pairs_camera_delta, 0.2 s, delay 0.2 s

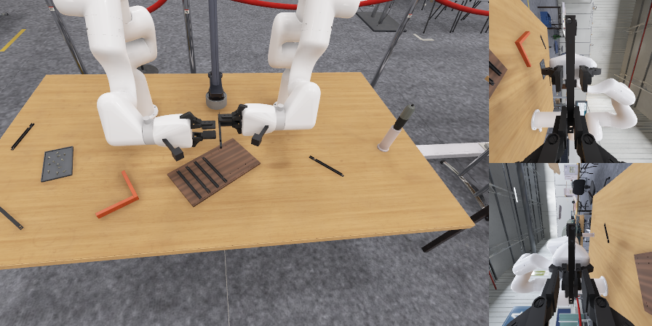R -111 -99 751, 99 -5 11, -6 64 77, 32. L -55 -134 787, -99 5 -11, 6 -64 -77, 9. Camera 1514, 6 -64 -77

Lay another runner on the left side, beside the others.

R: position x=+11 y=-1 z=+1 rotation rx=+0.0 ry=-0.3 rz=+0.2 | L: position x=+0 y=+0 z=+0 grip=-9
